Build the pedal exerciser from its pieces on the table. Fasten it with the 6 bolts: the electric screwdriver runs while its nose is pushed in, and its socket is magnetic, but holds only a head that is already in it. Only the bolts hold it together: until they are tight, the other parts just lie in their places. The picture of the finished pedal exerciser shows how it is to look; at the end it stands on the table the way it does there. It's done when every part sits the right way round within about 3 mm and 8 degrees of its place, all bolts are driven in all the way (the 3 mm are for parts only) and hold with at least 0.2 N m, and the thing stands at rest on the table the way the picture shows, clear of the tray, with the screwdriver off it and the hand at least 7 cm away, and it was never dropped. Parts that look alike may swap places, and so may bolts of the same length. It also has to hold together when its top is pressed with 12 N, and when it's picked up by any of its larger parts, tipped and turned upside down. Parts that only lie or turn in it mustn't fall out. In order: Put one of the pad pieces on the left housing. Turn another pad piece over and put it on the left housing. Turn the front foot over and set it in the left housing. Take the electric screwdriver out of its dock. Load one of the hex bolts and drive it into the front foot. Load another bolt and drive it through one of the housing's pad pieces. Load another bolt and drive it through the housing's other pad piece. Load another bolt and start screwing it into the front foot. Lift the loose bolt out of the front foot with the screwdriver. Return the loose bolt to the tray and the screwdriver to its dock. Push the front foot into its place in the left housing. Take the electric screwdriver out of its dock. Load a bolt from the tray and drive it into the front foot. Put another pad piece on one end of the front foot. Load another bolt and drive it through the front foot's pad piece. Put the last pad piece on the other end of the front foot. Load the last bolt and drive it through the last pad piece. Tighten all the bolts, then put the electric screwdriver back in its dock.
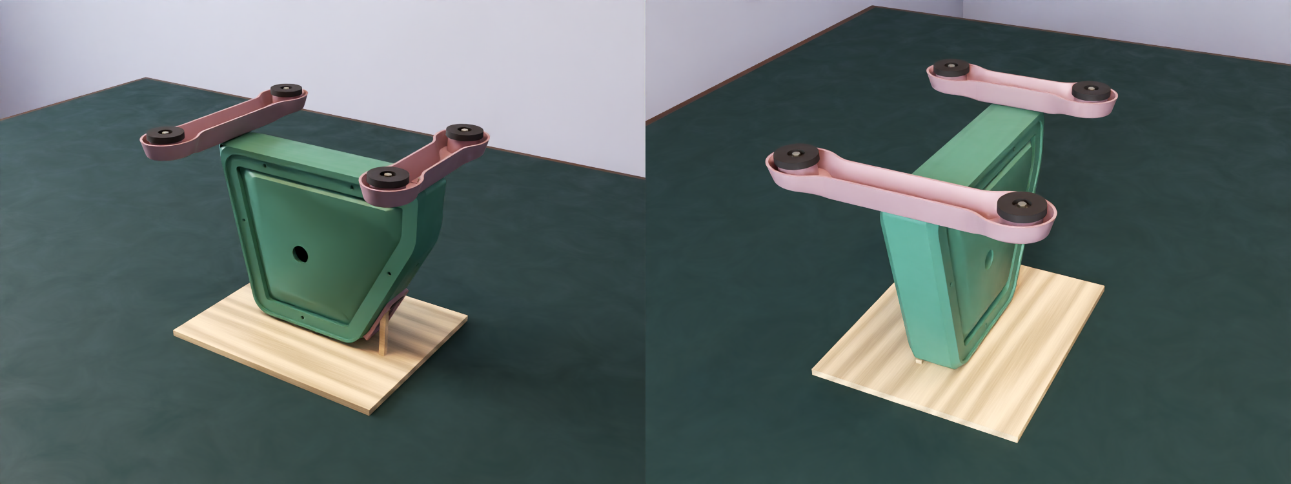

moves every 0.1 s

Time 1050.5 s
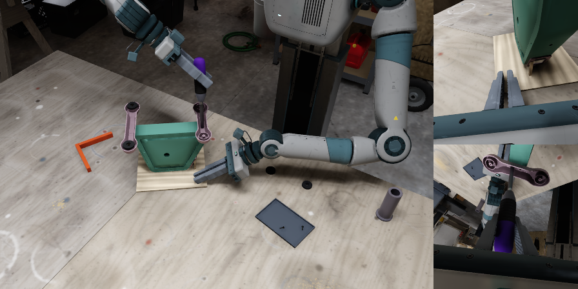C544 R497661483571569491491522597033e419625569 L485738459415553494493500600008e627698460

hold
R499505508499500499500
hold
hold
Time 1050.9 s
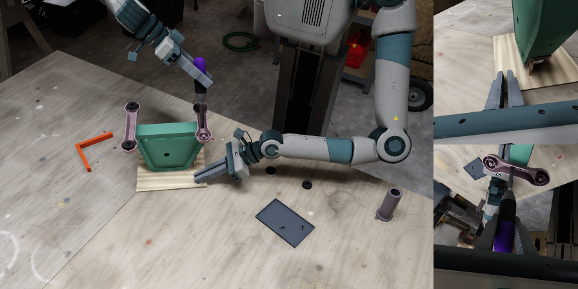C544 R497661483572569490492522597033e419625569 L485738459415552494493500600008e627699460

hold
hold
R499506508499499499500
R498506509
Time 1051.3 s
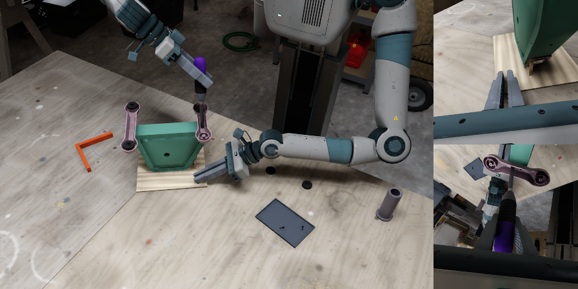C544 R497661483572569490492522597032e419625569 L485738459415553494493500600008e627698460

R498506511498499499500
R497507512
R497507512498499499500
hold
